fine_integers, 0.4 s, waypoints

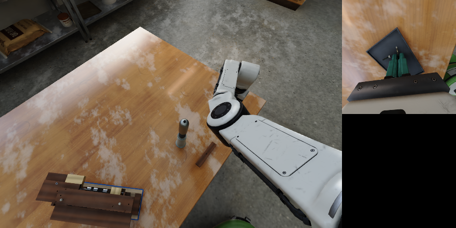R 779 -288 16, 0 0 -100, -88 -48 0, 6. Base. Head -24 62. Camera 501 169 717, 43 -19 -88, -41 -91 0
77916,-28838,1612,26975,-16061,43,604,0,0,0,-4186,10813

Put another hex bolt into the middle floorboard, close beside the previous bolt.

75854,-23280,15654,23192,-21092,15,0,-3,10,-1,-4181,10810
